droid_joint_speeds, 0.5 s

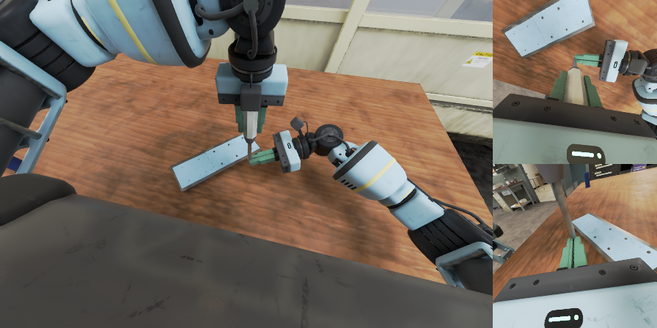R joints 80 24 -65 85 -54 61 -79, 455 55 849, -36 90 -24, 93 37 0, 1. L joints 128 24 -81 106 -80 100 93, 452 65 987, 0 0 -100, 17 -99 0, 30. Torso joints 363. Base. Camera 196 15 1249, 51 12 -85, 22 -97 0

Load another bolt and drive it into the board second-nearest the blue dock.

[0.00, 0.00, 0.00, 0.00, 0.00, 0.00, 0.00, 1.00, 0.00, 0.00, 0.00, 0.00, 0.00, 0.00, 0.00, 0.87, 0.000, 0.000, 0.000, 0.000]
